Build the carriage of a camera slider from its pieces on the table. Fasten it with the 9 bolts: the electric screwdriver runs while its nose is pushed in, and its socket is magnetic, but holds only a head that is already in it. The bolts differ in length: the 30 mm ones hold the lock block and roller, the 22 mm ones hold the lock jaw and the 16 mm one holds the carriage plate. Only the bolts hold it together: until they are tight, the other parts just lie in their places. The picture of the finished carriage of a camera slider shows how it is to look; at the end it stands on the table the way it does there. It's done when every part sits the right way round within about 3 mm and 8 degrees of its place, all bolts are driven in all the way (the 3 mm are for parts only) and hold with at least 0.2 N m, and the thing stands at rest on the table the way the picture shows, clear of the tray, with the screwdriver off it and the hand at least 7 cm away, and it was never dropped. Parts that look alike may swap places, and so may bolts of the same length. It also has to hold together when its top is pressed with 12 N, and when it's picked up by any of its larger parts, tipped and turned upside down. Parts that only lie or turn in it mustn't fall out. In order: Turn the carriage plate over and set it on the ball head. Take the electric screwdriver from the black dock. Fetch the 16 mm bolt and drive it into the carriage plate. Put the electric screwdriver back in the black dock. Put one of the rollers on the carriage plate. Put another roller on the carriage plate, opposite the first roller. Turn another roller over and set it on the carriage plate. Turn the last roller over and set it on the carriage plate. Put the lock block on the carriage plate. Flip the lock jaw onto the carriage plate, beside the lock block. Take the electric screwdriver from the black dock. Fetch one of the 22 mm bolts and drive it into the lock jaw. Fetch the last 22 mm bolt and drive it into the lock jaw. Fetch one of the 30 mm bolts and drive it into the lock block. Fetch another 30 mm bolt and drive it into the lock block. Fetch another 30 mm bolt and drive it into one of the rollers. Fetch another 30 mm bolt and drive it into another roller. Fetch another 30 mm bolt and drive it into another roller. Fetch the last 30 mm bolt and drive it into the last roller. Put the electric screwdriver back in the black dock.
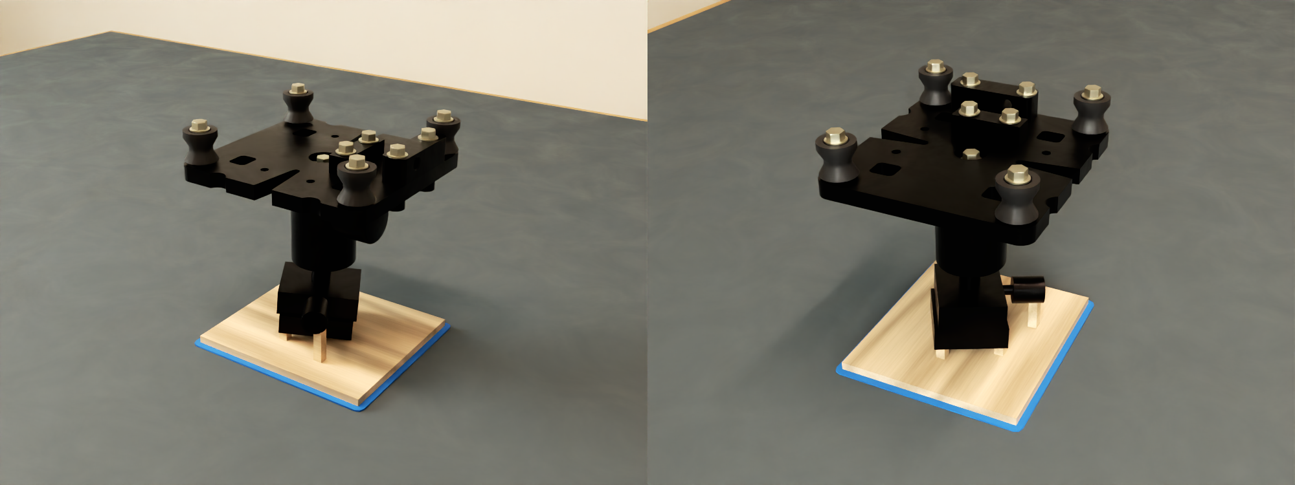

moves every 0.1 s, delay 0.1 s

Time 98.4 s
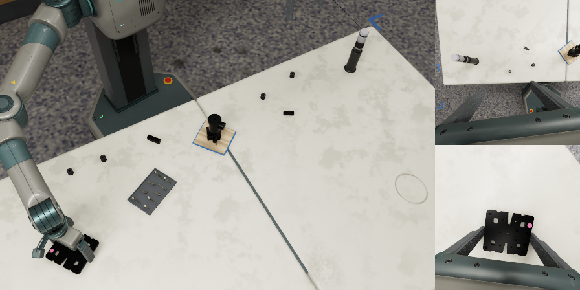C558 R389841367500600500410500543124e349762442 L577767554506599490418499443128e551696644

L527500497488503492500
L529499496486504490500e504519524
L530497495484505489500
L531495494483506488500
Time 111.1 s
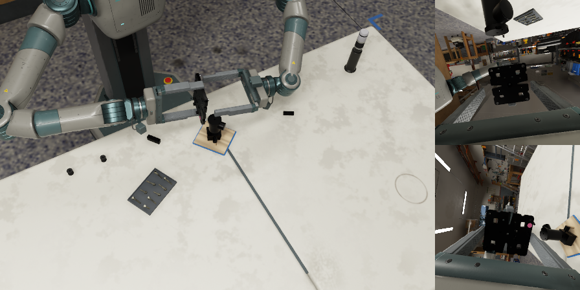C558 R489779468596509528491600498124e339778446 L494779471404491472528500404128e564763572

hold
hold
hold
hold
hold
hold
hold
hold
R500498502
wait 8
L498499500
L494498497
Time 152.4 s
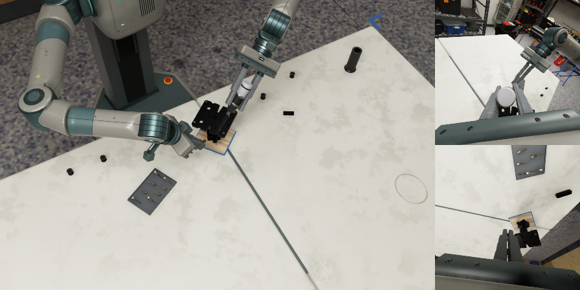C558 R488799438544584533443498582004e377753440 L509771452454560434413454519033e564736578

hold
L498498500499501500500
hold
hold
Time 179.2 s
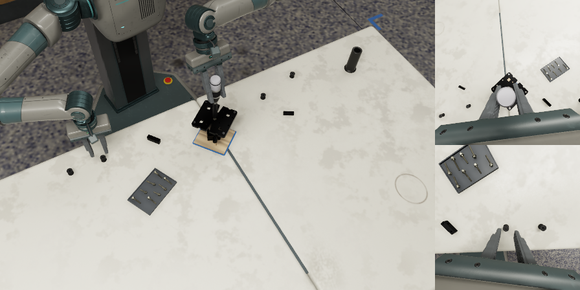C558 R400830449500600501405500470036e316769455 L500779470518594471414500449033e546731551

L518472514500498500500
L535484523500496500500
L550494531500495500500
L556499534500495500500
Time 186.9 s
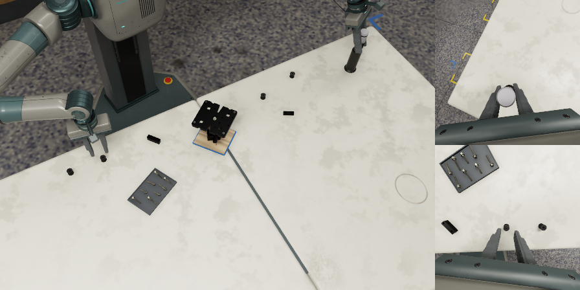C558 R400830449500600500405500470036e316769455 L638813555529594482447500415033e572758640

hold
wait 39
R500502500
R502507499
R503514498
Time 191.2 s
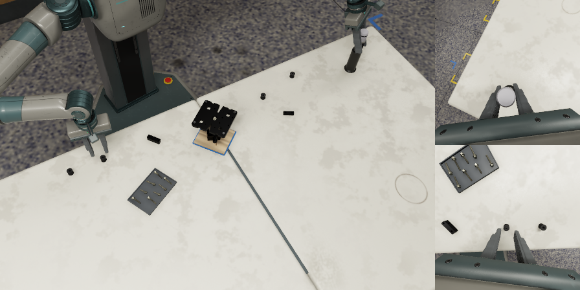C558 R401831449500600500405500470036e316769455 L638813555530594482447500415033e572758640

R502519498
R500522499
R499520500499499500500
R499517500
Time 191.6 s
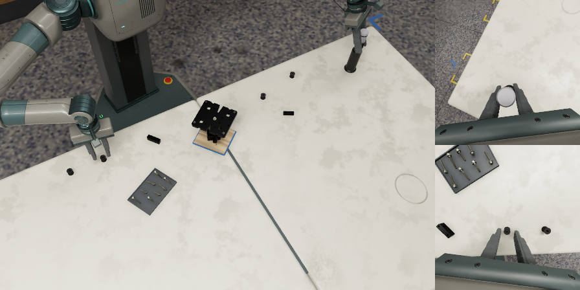C558 R401837448500600501405500470036e317772455 L638813555530594482447500415033e572758640

hold
hold
hold
R499499500500500500472
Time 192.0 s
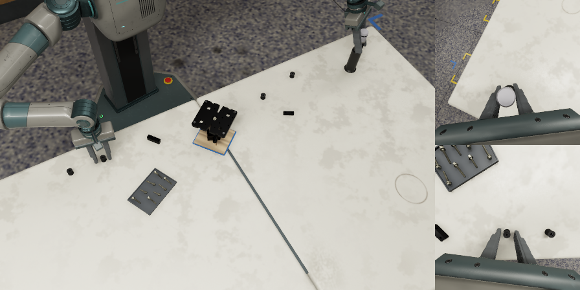C558 R401840448500600500405500469036e317773455 L638813555530594482447500415033e572758640

hold
hold
R499500501
hold
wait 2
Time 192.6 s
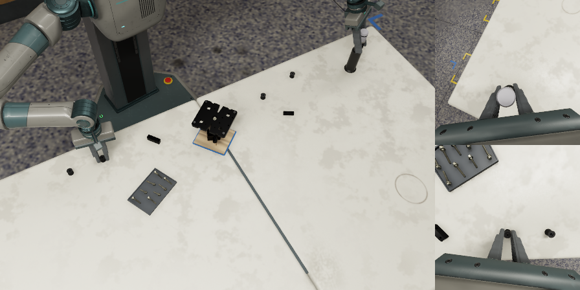C558 R401840448500600500405500469019e317773455 L638813555530594482447500415033e572758640

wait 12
L498500500500500501527
hold
L498500500
hold
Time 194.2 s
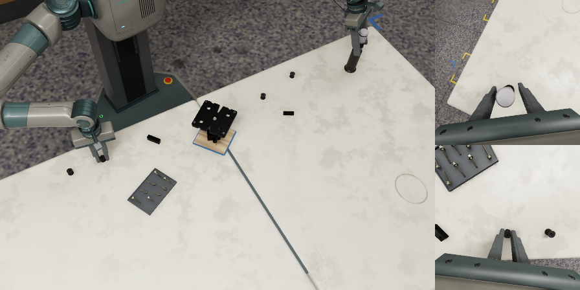C558 R401840448500600500405500469019e317773455 L637813555529594482447500415060e572759640

R499498500 L498498501
R499491500 L494494504
R499482500 L488488507
R502471502 L481481512
R508464504 L475477514500500500503
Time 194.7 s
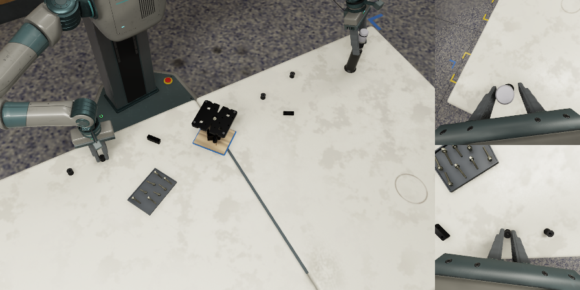C558 R401836448500600500405500469019e317771455 L634810557529594482447500415060e571758643

R527464508500499500500 L468479514501500501500
R544469511500498500500 L460485511502500503491
R556474511500497500500e561496472 L452498503504500506500
R559475511500497500500 L447510494505500508496
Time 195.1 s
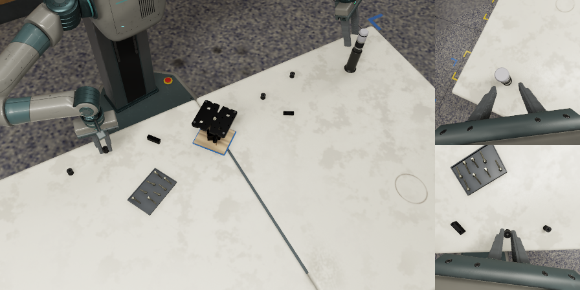C558 R411826451500600500405500468019e330770448 L624805561528594483447500415054e570757649

R558476512500497500500 L444520487506500510500
R559476513500497499500 L443524483506500510495
R559476513500497499500e565483485 L442526482506501511500e506502477
R560475513500497499500e564475489 L441526482507501511495
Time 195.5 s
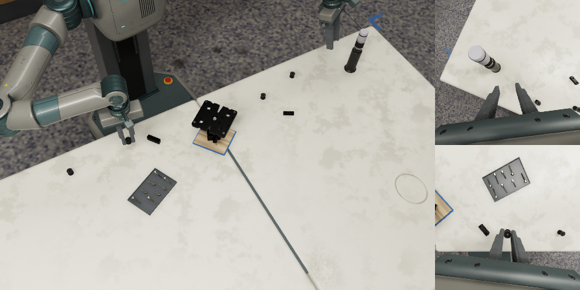C558 R434816456500600500407500464019e353767441 L603813555517598490447501415044e571758644

R559475513500497500500 L441526482506501511500
R559476512500497499500e563475497 L441526482506500510497
R558477512500496499500 L445528483506500509500
R558476512500496499500e559470504 L452527484505500509500
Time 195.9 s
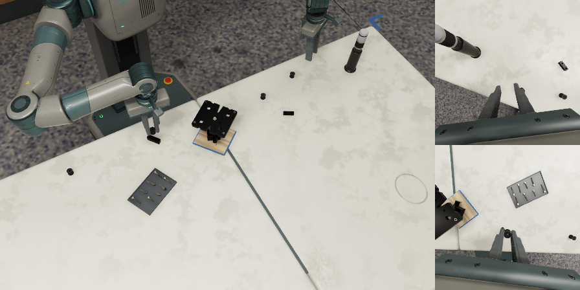C558 R455808460499600500408500460019e375757440 L584822549505600498447501415036e573758636

R559476514e559467508 L467525490
R559478514499497499500 L483521496
R553486513499497499500 L494513500500500501500
R543497511
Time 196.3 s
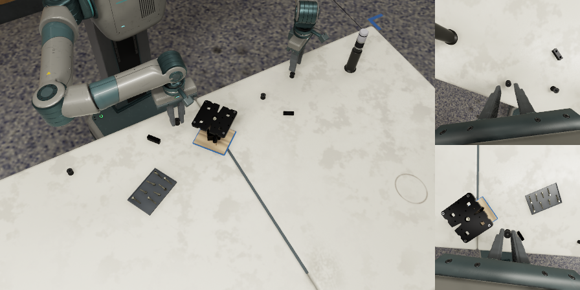C558 R473802464499600500410499457019e395748443 L576829546500600500447500415036e573762632

R525508506
R510515502
R501512500
R498507500
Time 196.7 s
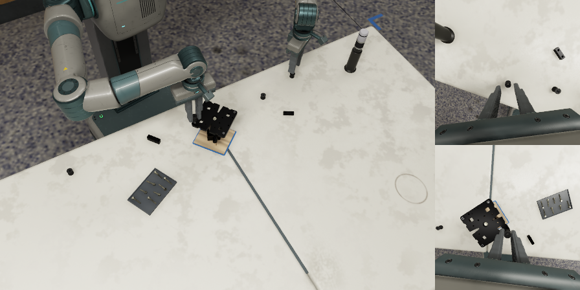C558 R482804466500600500410500456019e401750445 L576831546500600500447500415036e574762632

hold
hold
hold
hold
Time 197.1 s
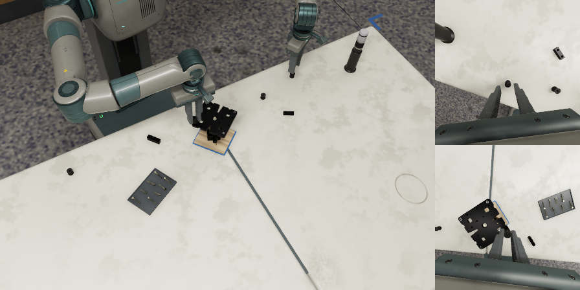C558 R482806466500600500410500456019e401750445 L576830546500600500447500415036e574762632

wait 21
R499501502
R499503504500499500500
R498506504
R498506503
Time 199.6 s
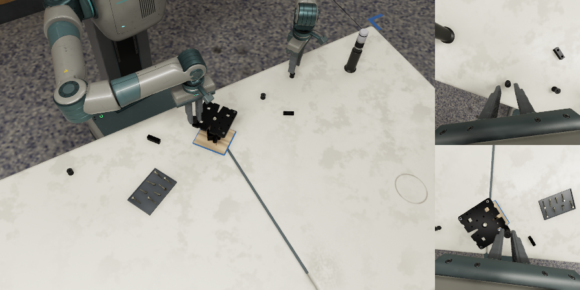C558 R482807467500600500411500455019e401751445 L576830546500600500447500415036e574762632

R498505502
R499504501
R499504500
R499504500
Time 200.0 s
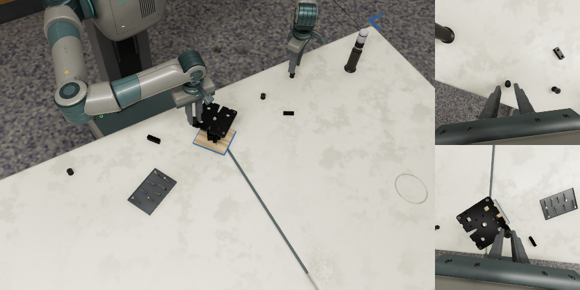C558 R482809467500600500411500455019e401752444 L576830546500600500447500415036e574762632

R499503500
R499502500
hold
hold
hold
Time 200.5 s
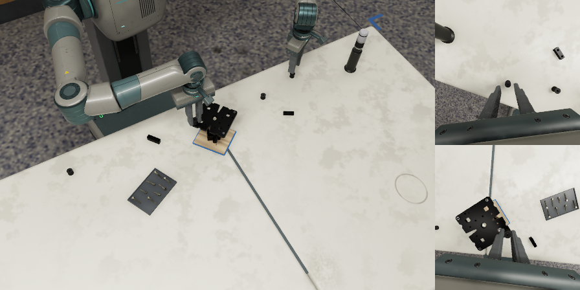C558 R482809467500600500411500455019e401752444 L575830546500600500447500415036e574762632

hold
hold
hold
Re503511500
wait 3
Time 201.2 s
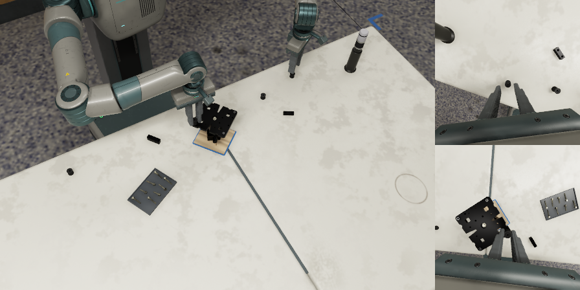C558 R482809467500600500411500455019e401755444 L576830546500600500447500415036e574761632

hold
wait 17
L499501500
L499507499
L499514499
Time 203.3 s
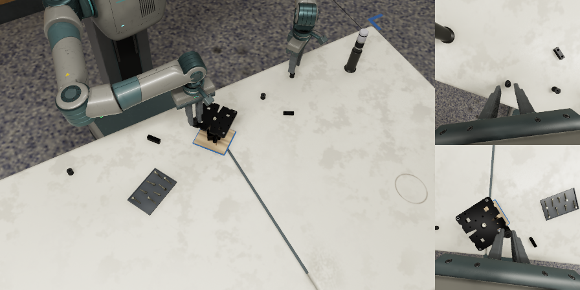C558 R482809467500600500411500455019e401755444 L576832546500600500447500415036e574761631

L499519499
L499521500
L499519501
L499515500
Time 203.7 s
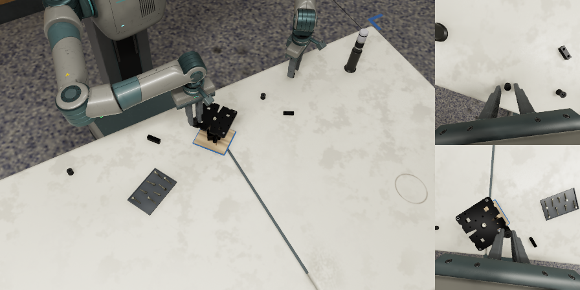C558 R482809467500600500411500455019e401755444 L576838546500600500447500415036e574764631

hold
L499503500
hold
L499499500500500500471
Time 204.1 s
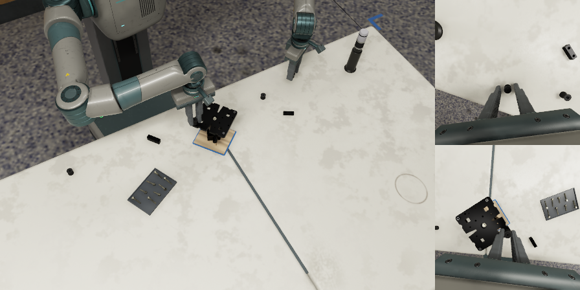C558 R482809467500600500411500455019e401755444 L576841546500600500447500415036e573765631

L499499500
hold
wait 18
R498502501500500500517
hold
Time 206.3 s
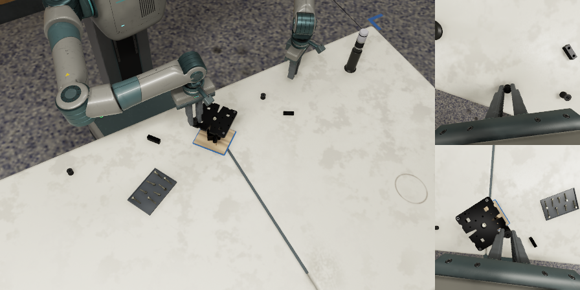C558 R482809467500600500411500455019e401755444 L576841546500600500447500415018e573765631

hold
hold
R499496500 L499497500
R499489500 L499490500
